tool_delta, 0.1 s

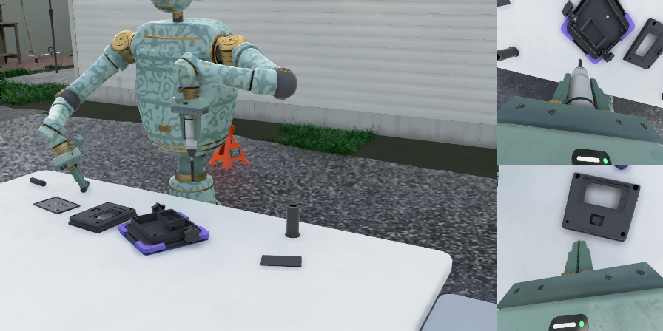R -575 640 1903, 46 88 -12, -17 -5 -98, 2. L -183 438 1764, 0 100 0, -89 0 45, 34. Base. Camera 742, 0 29 96, 100 1 0

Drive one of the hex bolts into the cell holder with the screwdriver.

R549503526496526505498 L503551499499500494466 B500500500
